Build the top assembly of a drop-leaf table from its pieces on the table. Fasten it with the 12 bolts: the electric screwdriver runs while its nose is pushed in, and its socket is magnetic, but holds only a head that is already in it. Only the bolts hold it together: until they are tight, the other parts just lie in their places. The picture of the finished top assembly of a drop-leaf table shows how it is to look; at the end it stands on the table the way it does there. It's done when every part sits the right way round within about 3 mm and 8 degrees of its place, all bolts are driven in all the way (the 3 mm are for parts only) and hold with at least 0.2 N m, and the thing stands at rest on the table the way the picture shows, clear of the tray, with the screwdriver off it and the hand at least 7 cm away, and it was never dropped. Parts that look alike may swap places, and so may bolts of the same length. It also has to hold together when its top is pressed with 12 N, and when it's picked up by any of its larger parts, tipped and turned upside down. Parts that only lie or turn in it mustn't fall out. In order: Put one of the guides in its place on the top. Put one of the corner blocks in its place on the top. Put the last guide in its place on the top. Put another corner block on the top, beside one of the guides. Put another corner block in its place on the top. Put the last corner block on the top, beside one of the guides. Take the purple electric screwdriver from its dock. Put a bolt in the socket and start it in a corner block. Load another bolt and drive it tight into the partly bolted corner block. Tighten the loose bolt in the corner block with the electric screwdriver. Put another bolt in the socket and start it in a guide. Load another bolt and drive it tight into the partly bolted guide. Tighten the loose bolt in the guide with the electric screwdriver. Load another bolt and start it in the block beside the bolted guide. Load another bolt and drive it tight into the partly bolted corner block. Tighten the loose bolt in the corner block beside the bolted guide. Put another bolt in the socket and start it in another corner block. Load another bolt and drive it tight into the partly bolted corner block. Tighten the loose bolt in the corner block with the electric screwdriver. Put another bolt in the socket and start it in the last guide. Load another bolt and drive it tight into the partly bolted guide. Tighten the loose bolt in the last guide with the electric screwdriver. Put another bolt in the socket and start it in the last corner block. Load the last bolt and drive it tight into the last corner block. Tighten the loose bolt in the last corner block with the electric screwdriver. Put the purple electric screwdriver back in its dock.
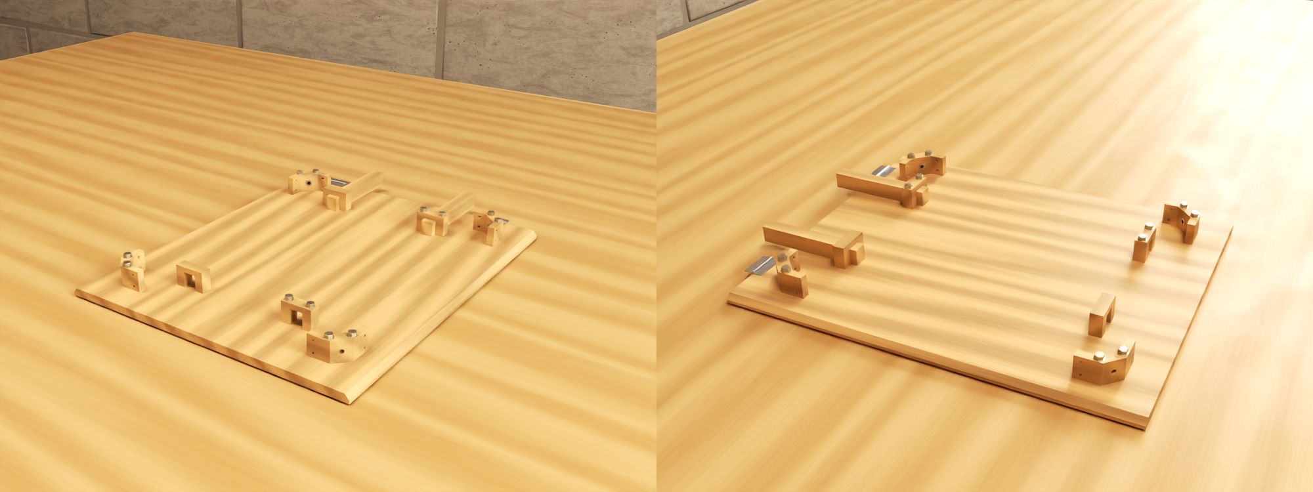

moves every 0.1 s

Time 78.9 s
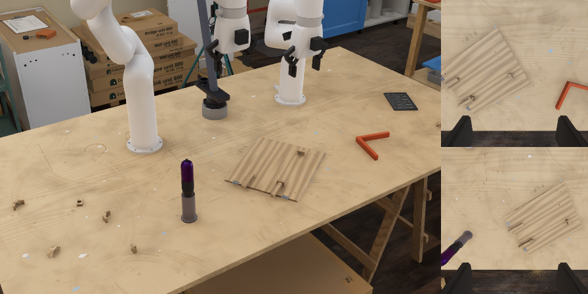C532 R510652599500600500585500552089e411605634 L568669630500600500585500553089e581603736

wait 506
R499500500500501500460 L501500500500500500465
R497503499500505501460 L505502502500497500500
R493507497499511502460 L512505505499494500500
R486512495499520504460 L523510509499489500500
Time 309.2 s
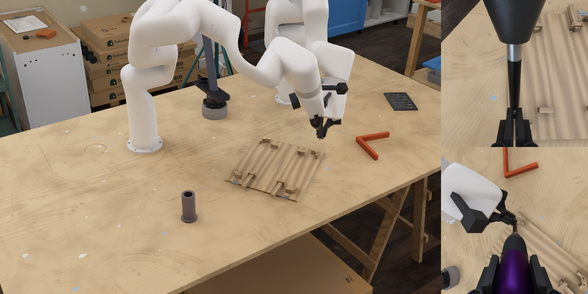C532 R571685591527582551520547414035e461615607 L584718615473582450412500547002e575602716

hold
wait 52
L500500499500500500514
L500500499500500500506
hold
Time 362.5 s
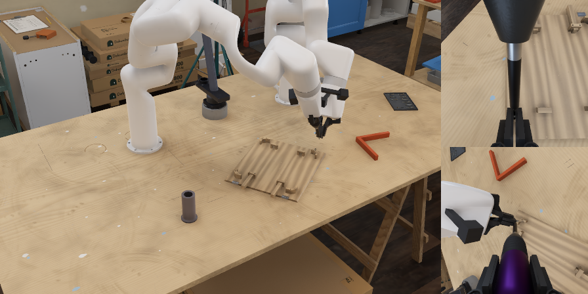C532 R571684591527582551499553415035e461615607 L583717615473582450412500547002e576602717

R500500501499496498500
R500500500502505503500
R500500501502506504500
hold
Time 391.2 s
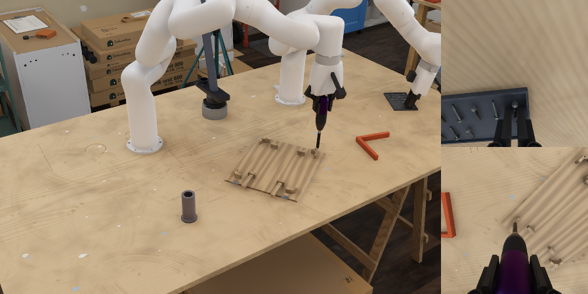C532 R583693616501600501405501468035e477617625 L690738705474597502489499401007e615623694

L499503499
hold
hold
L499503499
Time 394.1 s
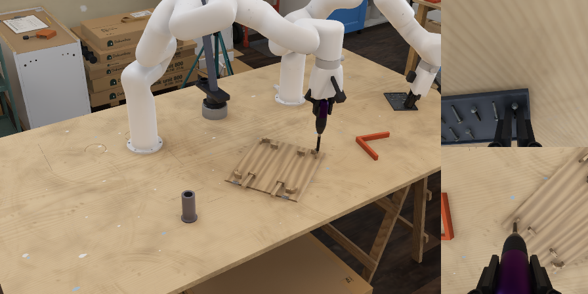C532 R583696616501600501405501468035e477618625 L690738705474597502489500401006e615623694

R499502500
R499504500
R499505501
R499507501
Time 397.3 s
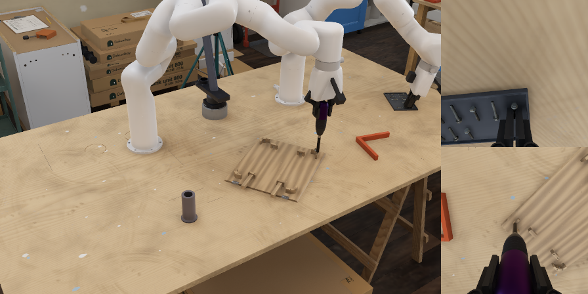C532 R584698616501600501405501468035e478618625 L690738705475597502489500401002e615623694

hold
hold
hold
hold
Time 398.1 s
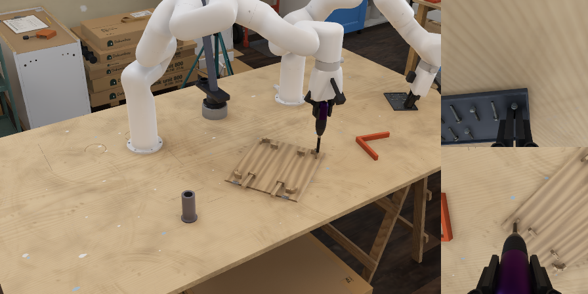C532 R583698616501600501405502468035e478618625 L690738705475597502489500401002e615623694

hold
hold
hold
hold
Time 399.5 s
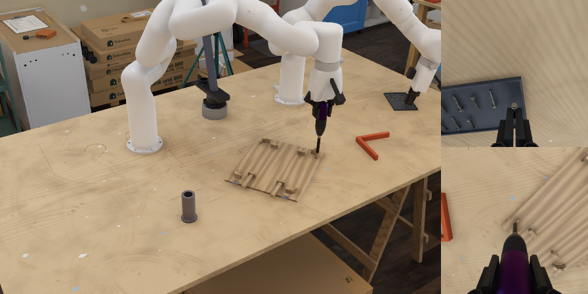C532 R583698616502600501405502468035e477618625 L688733704474597501484497401002e613621696

L478475482490521502500e478480513
L469480475486528502500
R498506500 L464485471483532501500
L464488471483532500500
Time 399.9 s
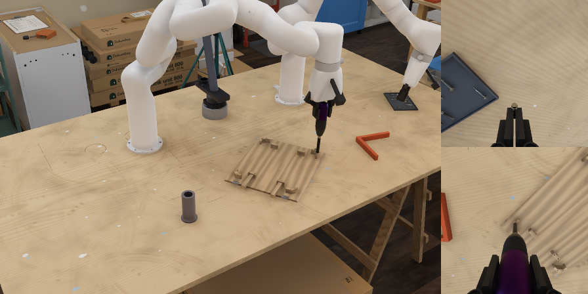C532 R583699616502600501405502468035e478618625 L675725694471596492447477418002e603611703

L464492470483532500500
R499506500 L464494471482532499500
L464496472481533498500
L466497472481531496500
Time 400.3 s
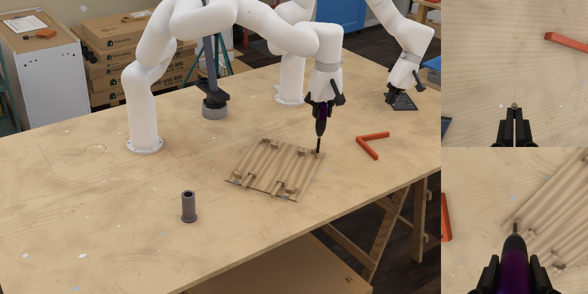C532 R583699616502600501405502468035e478618625 L660722682467593482417463459002e595606712

L464499470480532495500
R498506500 L465499471481531495500
L464500471481531494500
L464499471480530493500
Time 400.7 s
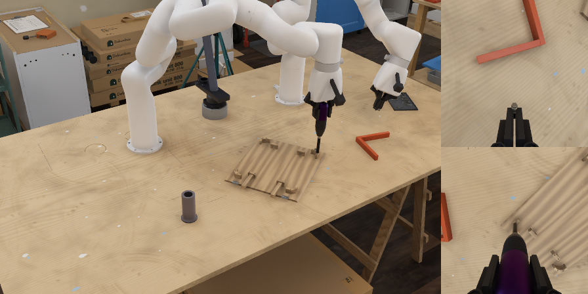C532 R583699616502600501405502468035e477618625 L645722670464589472407466510002e588604718

L464500471479529492500
R499506500 L462500470479530491500
L464499473480528490500
L468498475482525490500
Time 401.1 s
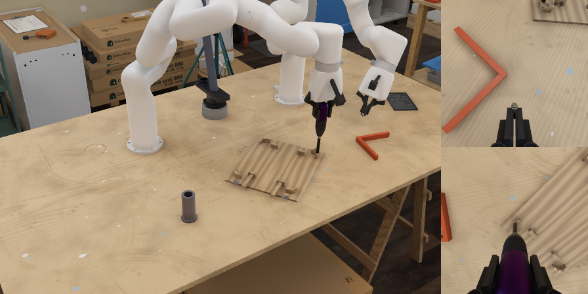C532 R583699616502600501405502468035e478618625 L630721659461584462417487555002e583602722

L474498480485520492500
L484499488490512495500
L492499495495506498500
hold
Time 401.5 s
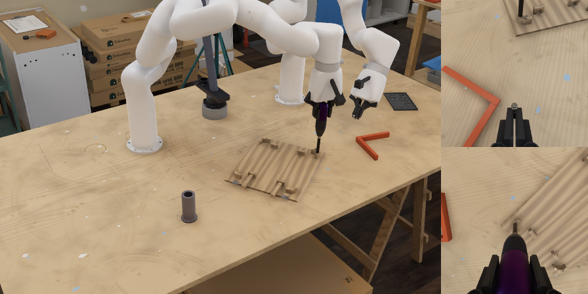C532 R583699616502600501405502468035e478618625 L623721654460582459427499569002e581602724

hold
L501500500
R499504500
R499502500
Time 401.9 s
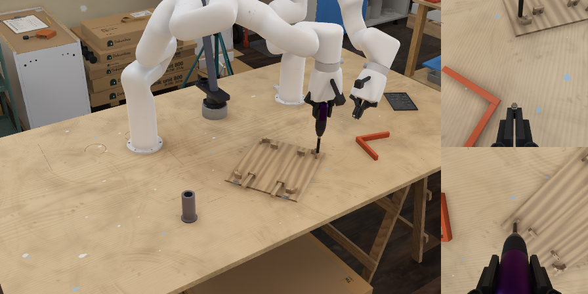C532 R583698616502600501405502468035e478618625 L623721654460582459427499569002e581602724

R499501499
R499501499
hold
hold
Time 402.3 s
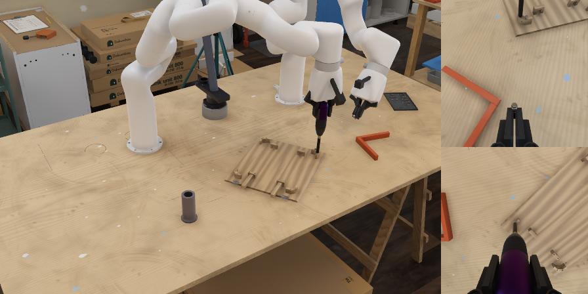C532 R583698616502600501405502468035e477618625 L623721654460582459427499569002e581602724

hold
hold
hold
hold
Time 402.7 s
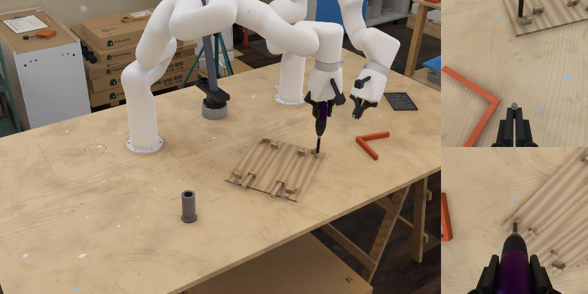C532 R583698616502600501405502468035e477618625 L623721654460582459427499569002e581602724

hold
hold
hold
hold
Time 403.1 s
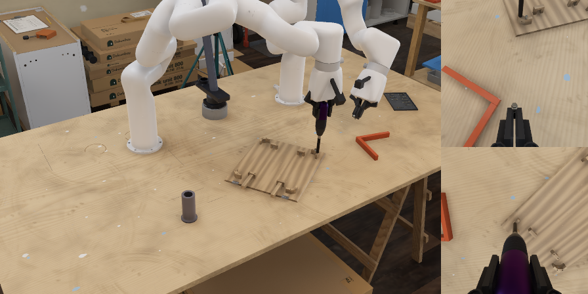C532 R583698616502600501405502468035e477618625 L623721654460582459427499569002e581602724

hold
R499502499500500500500
R496502496503500498500e493496493
R492502491506500495500
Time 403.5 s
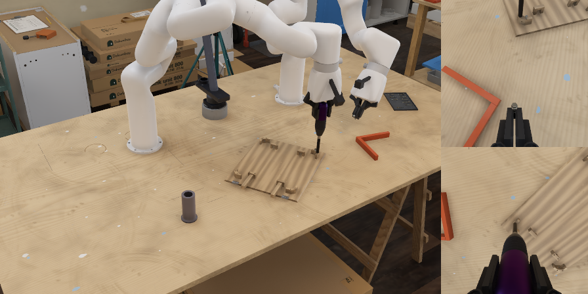C532 R582698615504600504405505468035e476617624 L623721654460582459427499569002e581602724

R488503487509500492500
R486504485511500490500
R484505484511500490500
R485506484511500490500
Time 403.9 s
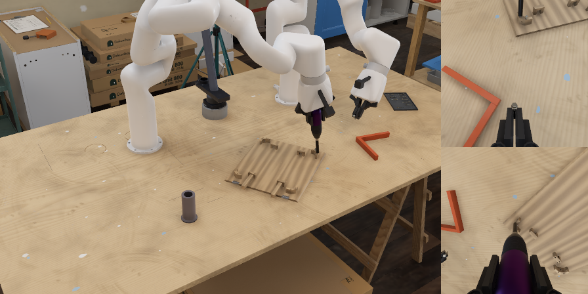C532 R577699609520596521408526471035e466612620 L623721654460582459427499569002e581602724

R486507486509500491500
R489507488507500493500
R492505492503500496500
R496503495501500499500
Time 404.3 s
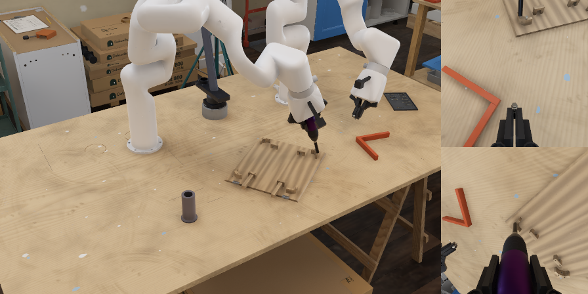C532 R573701605530590532412539474035e460610618 L623721654460582459427499569002e581602724

R498500498
R499498498
R499496498
R500494499
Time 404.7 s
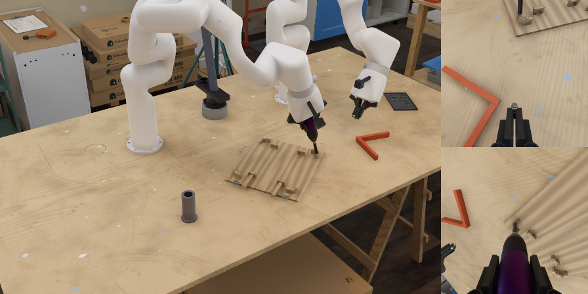C532 R572701604529591530411537474035e460610618 L623721654460582459427499569002e581602724

hold
hold
hold
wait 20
R500498500
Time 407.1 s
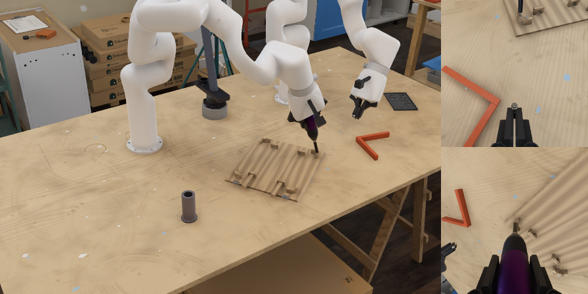C532 R572700604529591530411537474035e460610619 L623721654460582459427499569002e581602724

R500493501
R501487503499500501500
R507483509495500504500
R511484517491500509500
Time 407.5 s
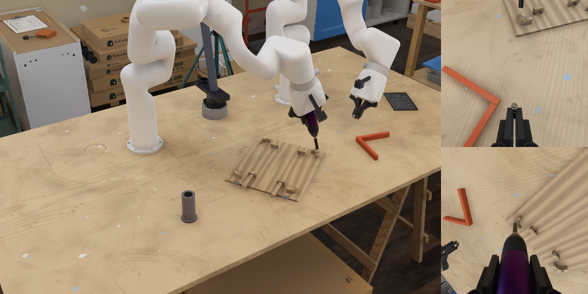C532 R573696605527592528410534473035e460609620 L623721654460582459427499569002e581602724

R515485524488500512500
R516485525486500512500
R516485525486500512500
R514487523487500511500
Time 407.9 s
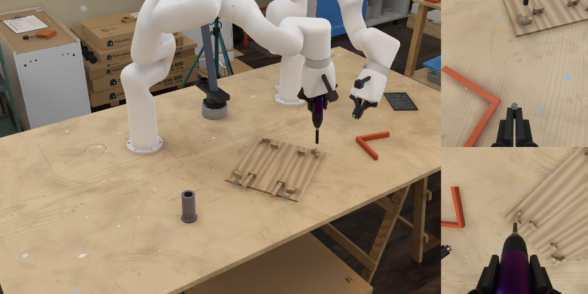C532 R580690615510599511406513469035e469613623 L623721654460582459427499569002e581602724

R510494517490500509500
R507500511494500506500
R503502504
hold
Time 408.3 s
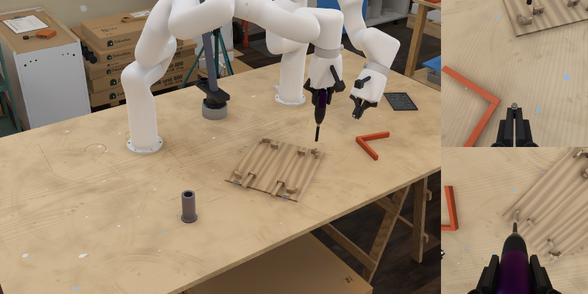C532 R583689620500600501405501468035e476617625 L623721654460582459427499569002e581602724

hold
hold
hold
R500499500
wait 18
R500500500
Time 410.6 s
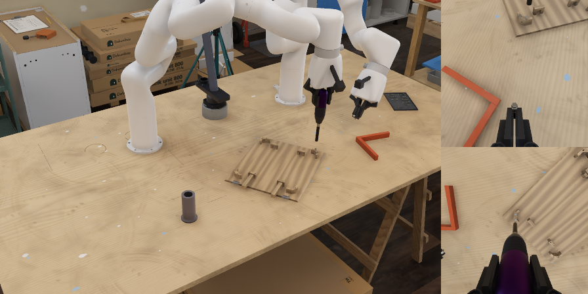C532 R583689620501600501405501468035e476617625 L623721654460582459427499569002e581602724

R500505500
R500510500
R499515499
R500514498
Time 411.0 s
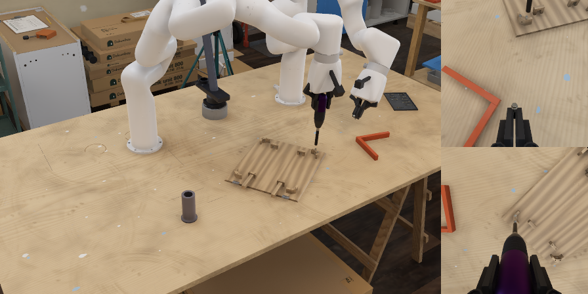C532 R583694620501600501405501468035e476617624 L623721654460582459427499569002e581602724

R500509498
R500504499
R500501500
R500501500
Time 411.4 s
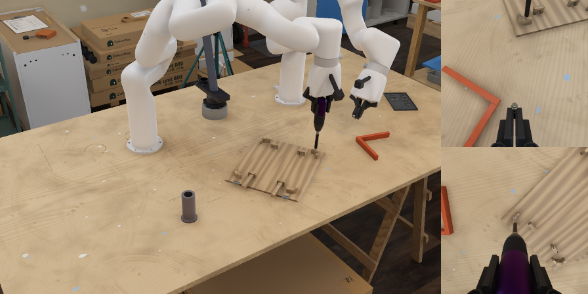C532 R583696620501600501405501468035e477617624 L623721654460582459427499569002e581602724

R500502500
R500502500
R499503500
R499504500
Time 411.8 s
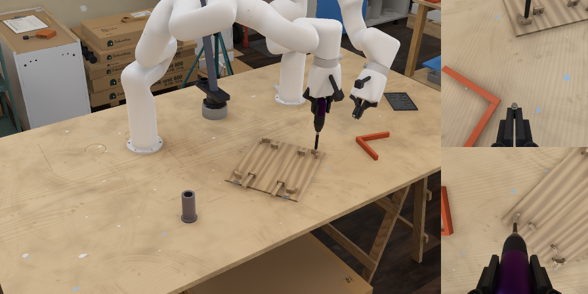C532 R583697620501600501405501468035e477617624 L623721654460582459427499569002e581602724

R499505500
R499506500
R498507500
R498507501
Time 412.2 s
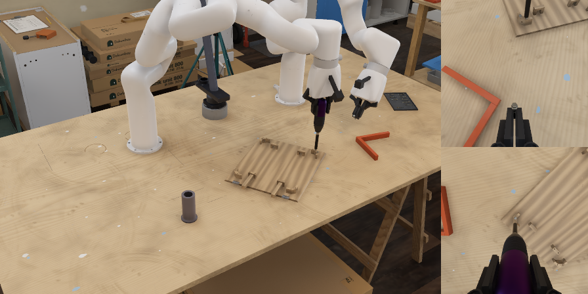C532 R583697620501600501405502468035e477617624 L623721654460582459427499569002e581602724

R498507501
R499508500
R498507501
hold
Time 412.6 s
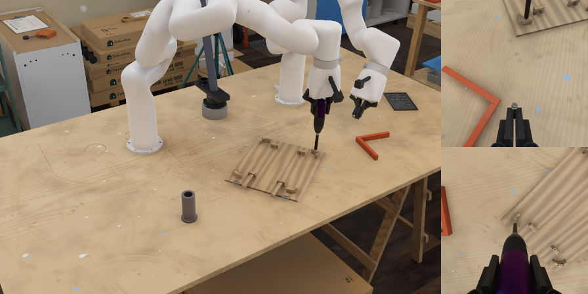C532 R583698620501600501405502468035e477617624 L623721654460582459427499569002e581602724

hold
R499506500
hold
R498507500
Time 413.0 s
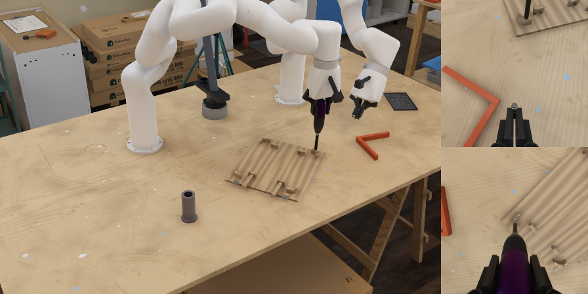C532 R583698620501600501405502468035e477617624 L623721654460582459427499569002e581602724

R498507500
hold
hold
hold
